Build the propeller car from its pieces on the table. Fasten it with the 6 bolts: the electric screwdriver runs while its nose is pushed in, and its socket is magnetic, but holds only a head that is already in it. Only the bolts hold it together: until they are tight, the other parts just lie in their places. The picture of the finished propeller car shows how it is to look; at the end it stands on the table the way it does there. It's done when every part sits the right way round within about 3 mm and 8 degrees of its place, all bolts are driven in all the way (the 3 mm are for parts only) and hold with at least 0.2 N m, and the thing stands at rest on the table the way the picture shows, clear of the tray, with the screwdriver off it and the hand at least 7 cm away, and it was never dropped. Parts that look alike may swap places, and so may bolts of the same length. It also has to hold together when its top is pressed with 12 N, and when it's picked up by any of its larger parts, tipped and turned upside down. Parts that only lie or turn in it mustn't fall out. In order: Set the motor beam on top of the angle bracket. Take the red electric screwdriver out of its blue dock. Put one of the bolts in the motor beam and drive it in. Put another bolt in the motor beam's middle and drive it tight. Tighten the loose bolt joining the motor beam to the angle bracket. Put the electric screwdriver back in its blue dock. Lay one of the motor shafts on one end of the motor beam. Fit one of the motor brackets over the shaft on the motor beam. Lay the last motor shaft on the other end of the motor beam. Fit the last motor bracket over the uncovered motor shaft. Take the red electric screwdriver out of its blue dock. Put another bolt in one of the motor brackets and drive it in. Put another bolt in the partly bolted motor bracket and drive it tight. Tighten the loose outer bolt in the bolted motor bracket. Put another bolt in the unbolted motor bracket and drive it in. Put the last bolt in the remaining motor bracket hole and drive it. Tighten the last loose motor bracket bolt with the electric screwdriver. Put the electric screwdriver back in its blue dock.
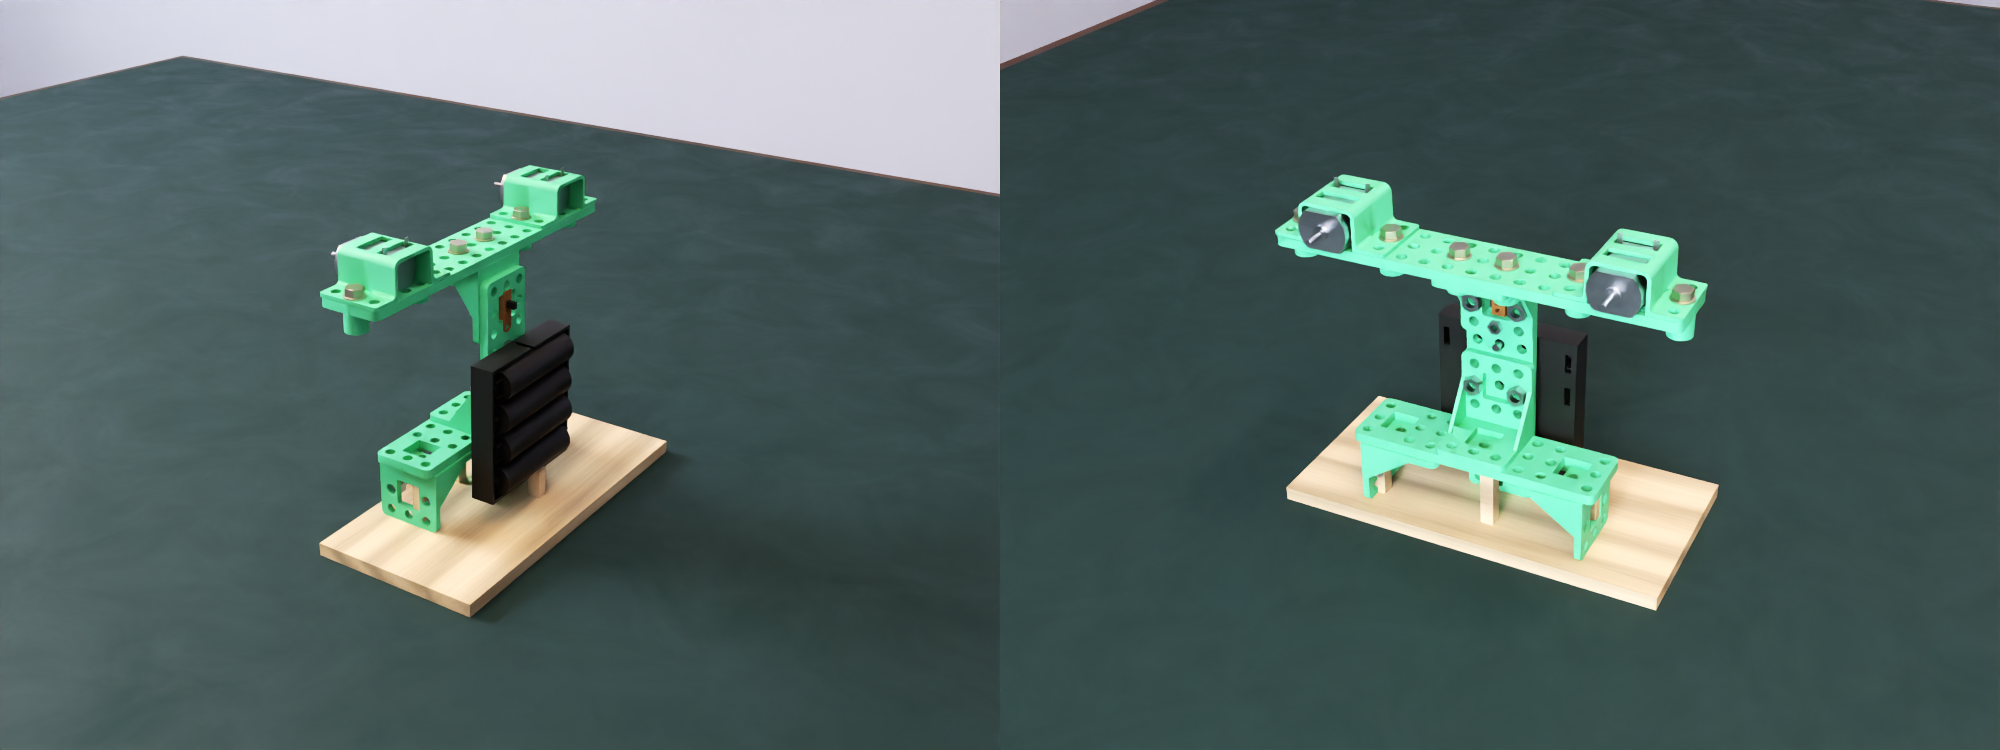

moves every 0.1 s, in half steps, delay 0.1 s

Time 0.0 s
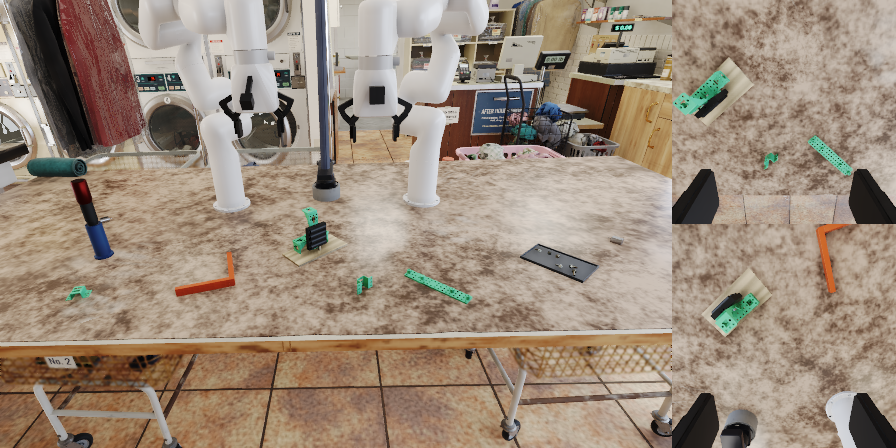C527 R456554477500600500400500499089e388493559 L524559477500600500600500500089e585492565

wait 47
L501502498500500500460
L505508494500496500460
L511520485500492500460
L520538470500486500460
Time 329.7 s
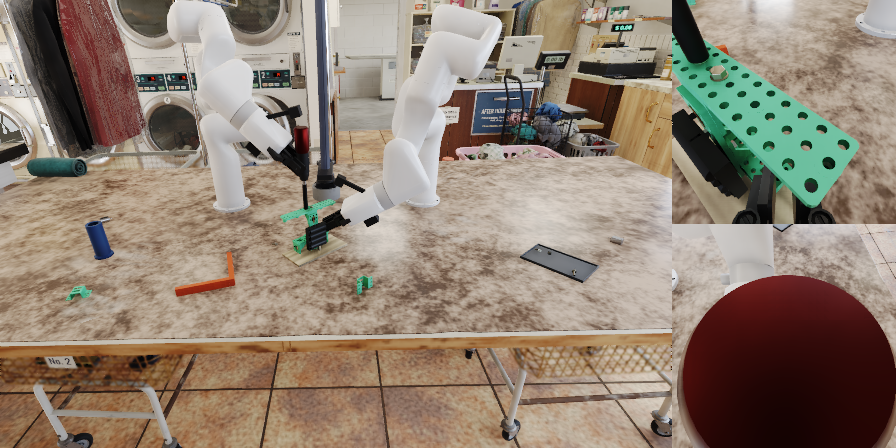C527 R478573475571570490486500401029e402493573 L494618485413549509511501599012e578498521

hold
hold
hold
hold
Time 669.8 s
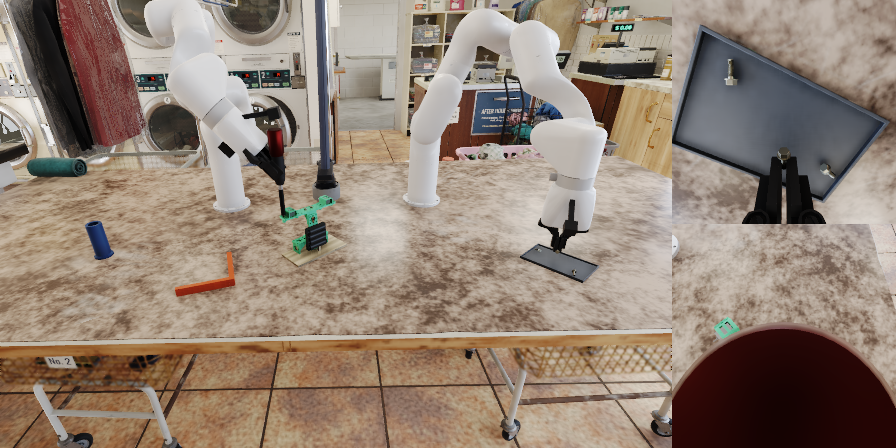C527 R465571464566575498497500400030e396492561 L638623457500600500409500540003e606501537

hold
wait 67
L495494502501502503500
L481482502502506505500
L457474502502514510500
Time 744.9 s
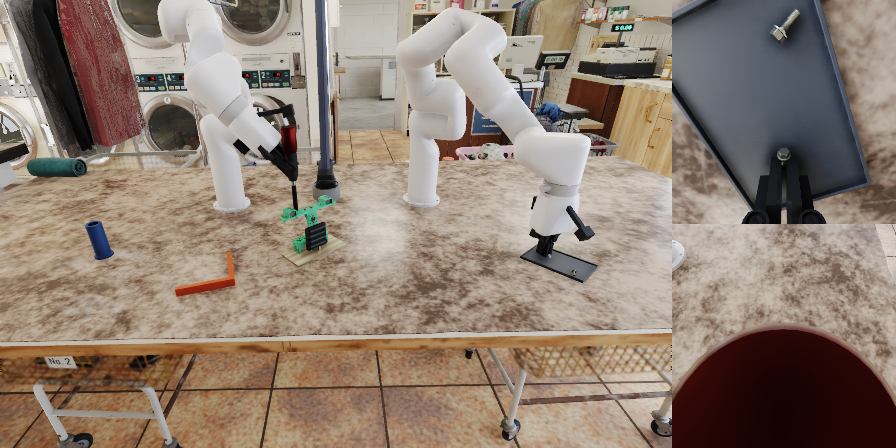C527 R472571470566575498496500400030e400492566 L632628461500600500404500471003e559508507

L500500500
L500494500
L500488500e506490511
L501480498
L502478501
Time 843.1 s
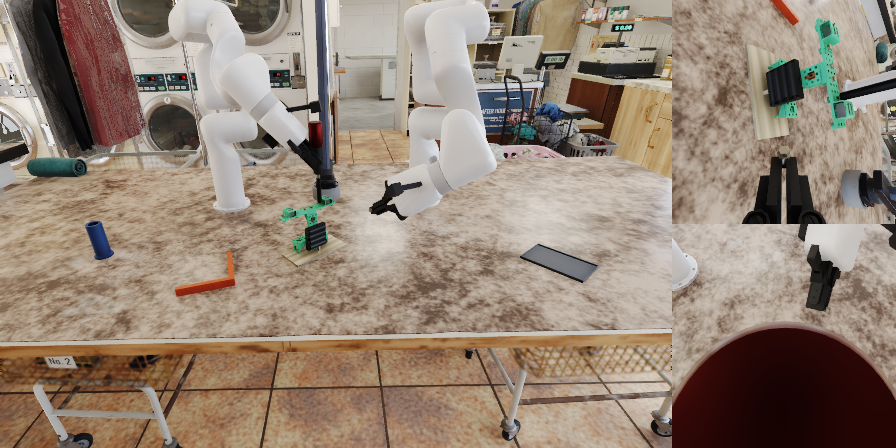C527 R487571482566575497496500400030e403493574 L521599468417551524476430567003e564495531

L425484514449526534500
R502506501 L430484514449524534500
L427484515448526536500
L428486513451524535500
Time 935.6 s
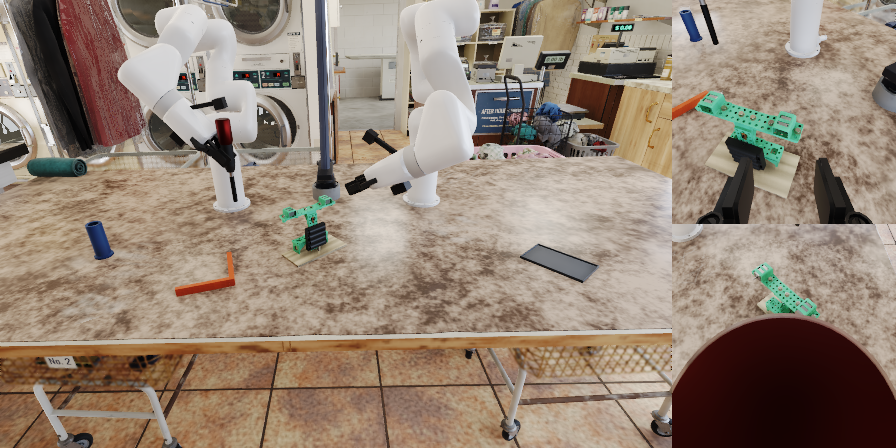C527 R429567479567574495493500400030e403498585 L515584473425550543550500587045e562494533

R389510493500502500500 L601468500484502473500
R386508494 L587470502486502474500e560494556
R388506495 L568478500489500480500
R390506496502502501500 L545482498493502486500
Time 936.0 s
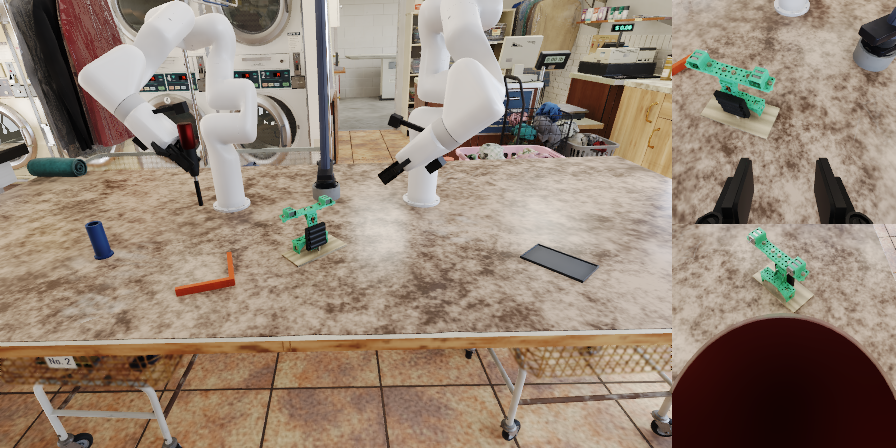C527 R406569477567574494492499400030e403495578 L535578473435567536549501587045e577491546

R392508495 L525492498497502492500
R393508493
R394506491 L502500501
R394504491500502500500
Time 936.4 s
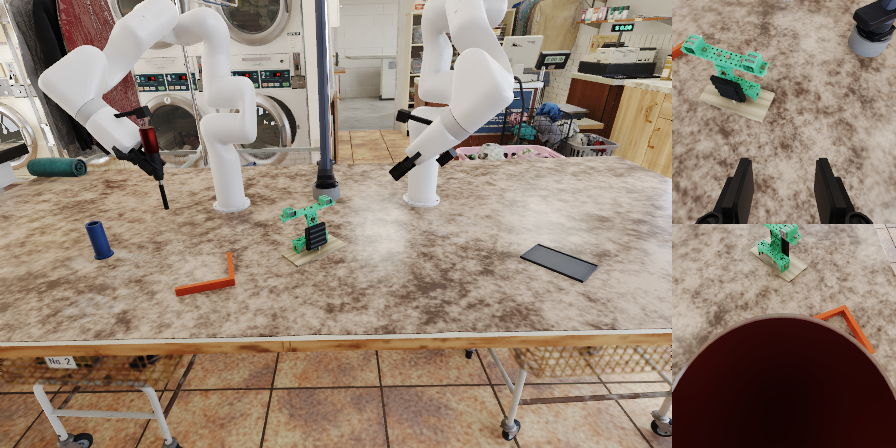C527 R384571476567574494491500400030e401492565 L539576473438570535550501587045e580491550

R396504492
R390502491500502500500
R390502491
R393506493500502500500
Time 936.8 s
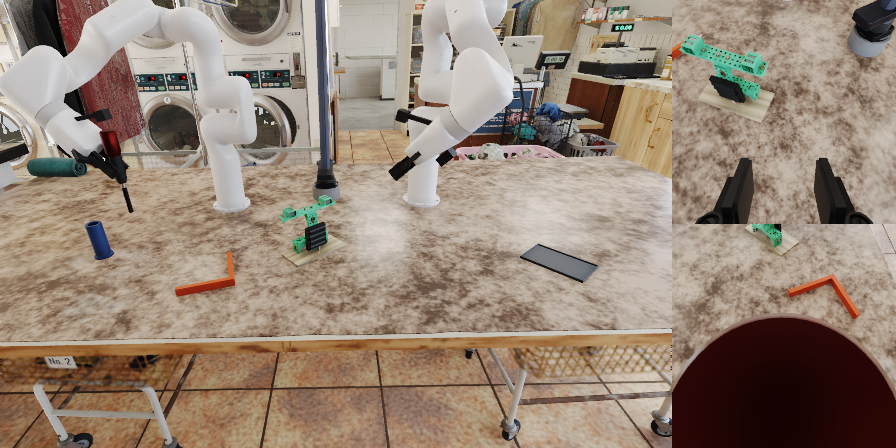C527 R358571474566574493490500401030e395492541 L539576473438571535550500587045e580491550

R403514495
R418520496
R438530496501502498500
R455542497
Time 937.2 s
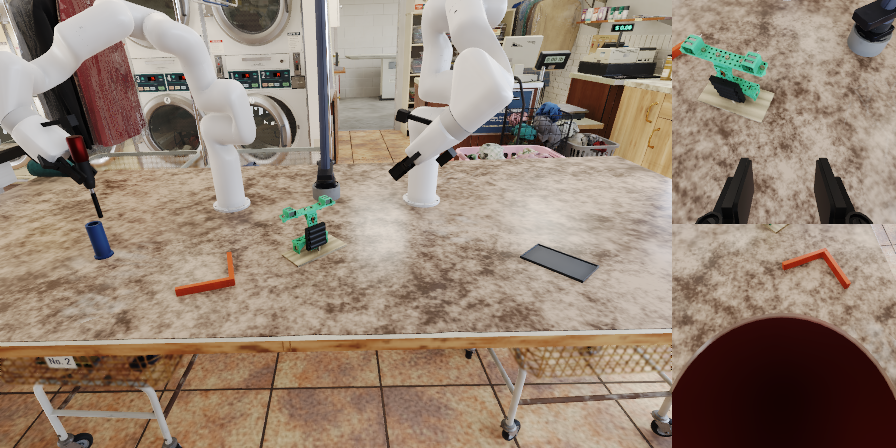C527 R340576473567574493489500401030e387499524 L539576473438571535550500587045e580491550

R475552497
R492560498
R498562499
R502562501
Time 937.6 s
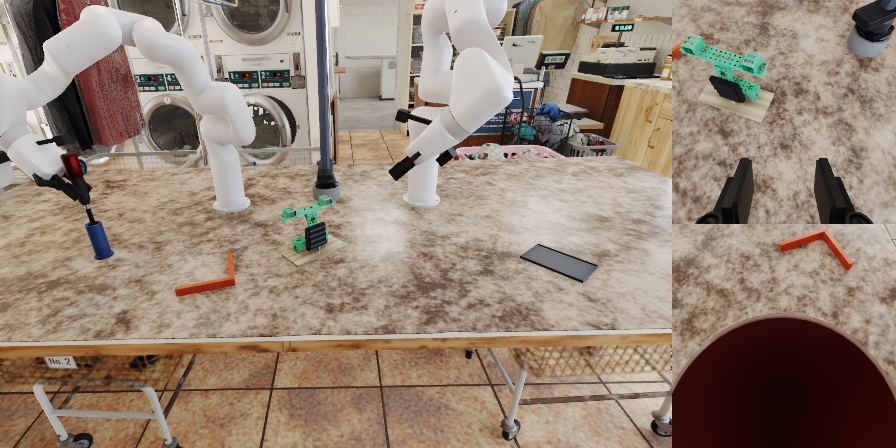C527 R337588473567574492489500401030e384503518 L539576473438570535550500587045e580491550

R502546501
R501532503
R498514499
R500506500
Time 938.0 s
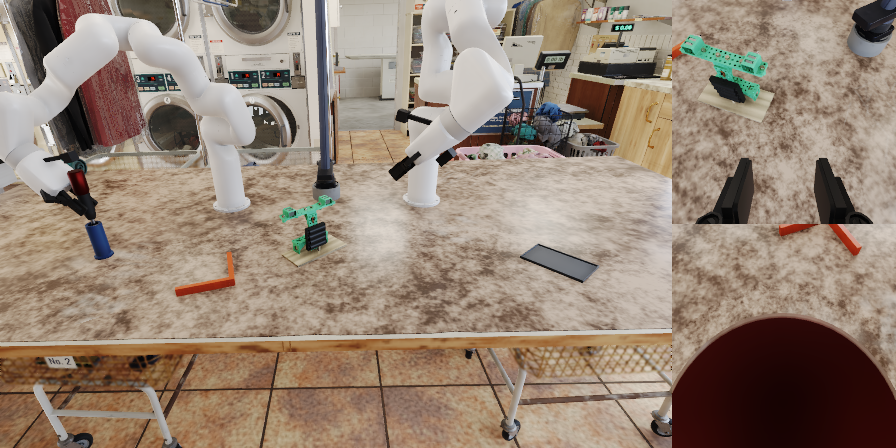C527 R337595473567574492488500401030e383505517 L539576473438570535550500587045e580491550

hold
hold
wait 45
R500502500
R499506497
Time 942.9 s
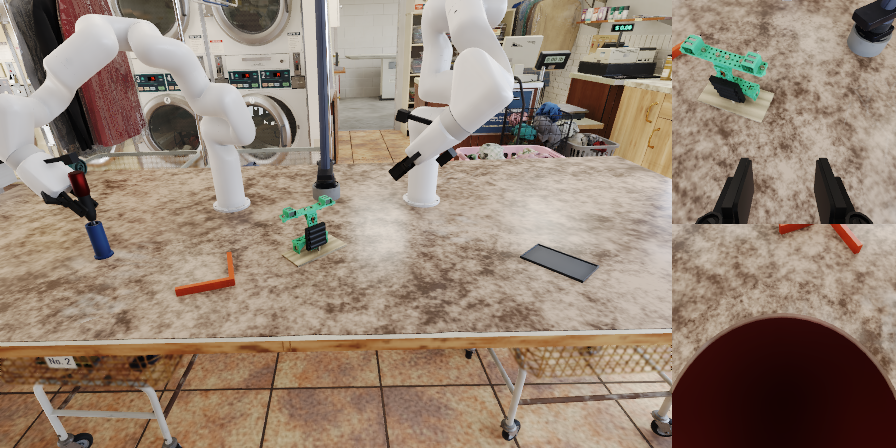C527 R337596473567574492488500401030e383505516 L539576473438570535550500587045e580491550

R499510497
R498512499
R497514501499500502500
R499514502
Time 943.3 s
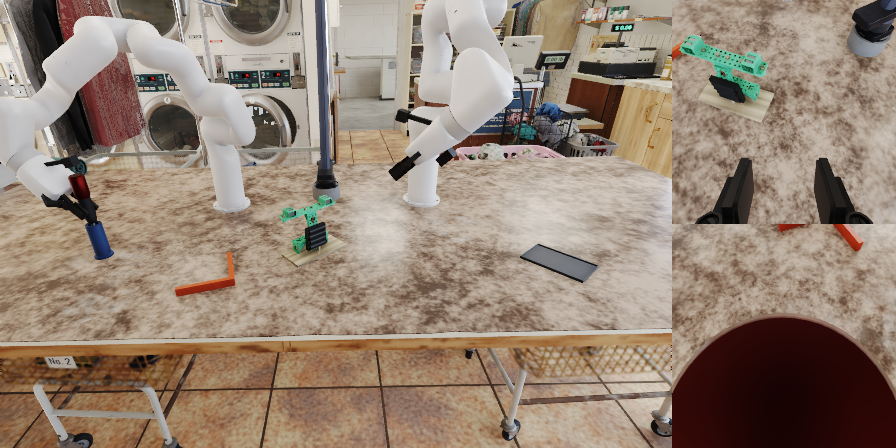C527 R337598473567574492488500401030e382506515 L539576473438570535550500587045e580491550

R501510498
R501508498
R500506500
R500502500
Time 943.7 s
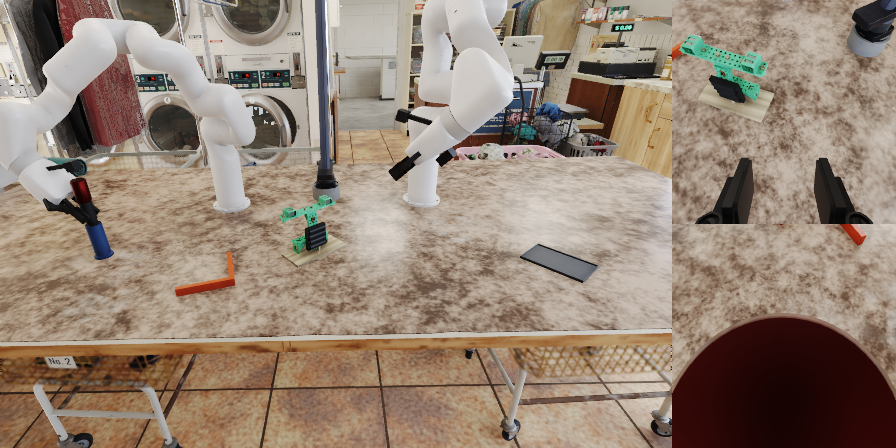C527 R337601473566575492489500401030e382506515 L539576473438570535550500587045e580491550

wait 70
R500502500500500500524
hold
hold
hold
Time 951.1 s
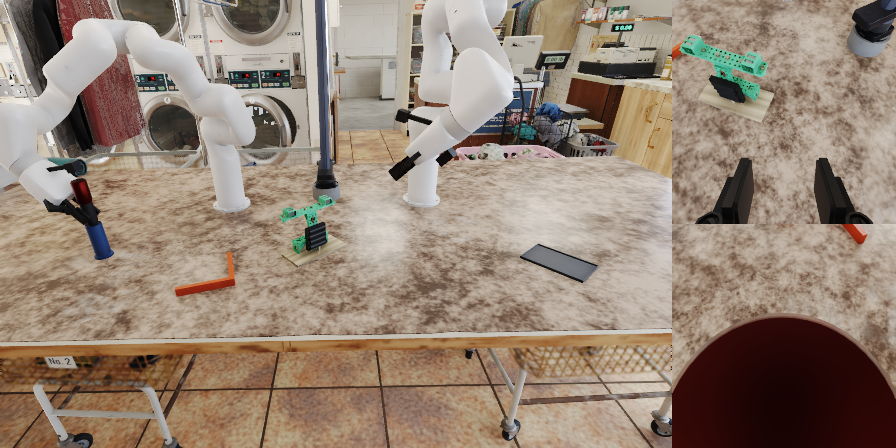C527 R337601473566575492489500401032e382506514 L539576473438570535550500587045e580491550

hold
hold
hold
R497496501
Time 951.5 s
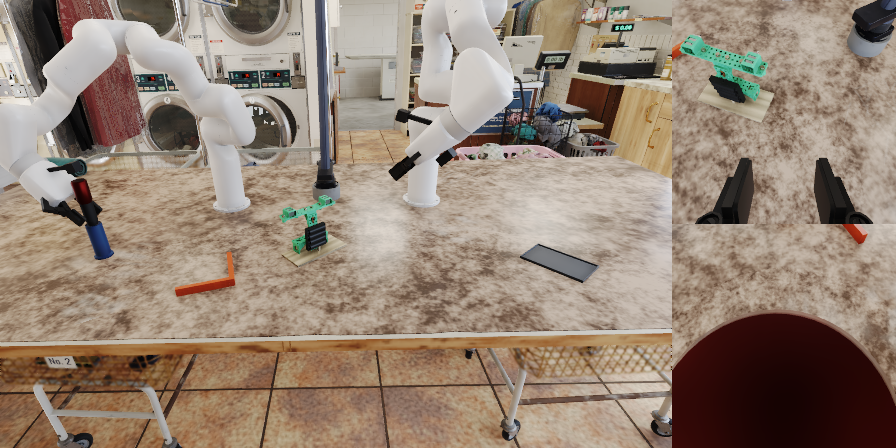C527 R337601473566575492489500401054e382506514 L539576473438570535550500587045e580491550

R493492501
R485484500
R479478502
R474470504
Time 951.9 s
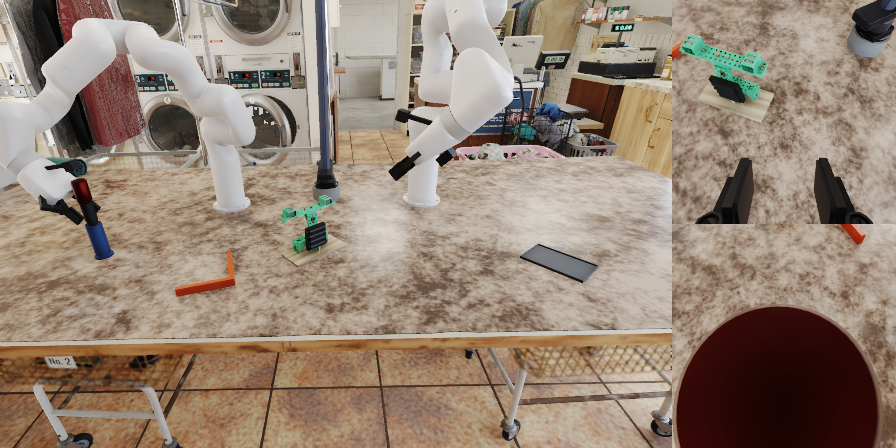C527 R335599473566575492489500401054e381507515 L539576473438570535550500587045e580491550

R467466505
R467464505
R470466504
R477474503
